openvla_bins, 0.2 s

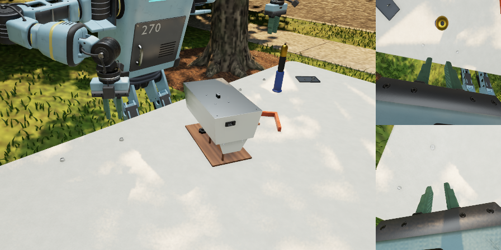R -238 -33 976, -1 86 50, 100 -3 7, 26. L 402 -450 1439, -3 87 50, -75 31 -58, 29. Base. Camera 620, 1 -86 -51

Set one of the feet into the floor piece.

94 144 130 128 135 132 59 135 141 161 127 129 127 61 128 128 128
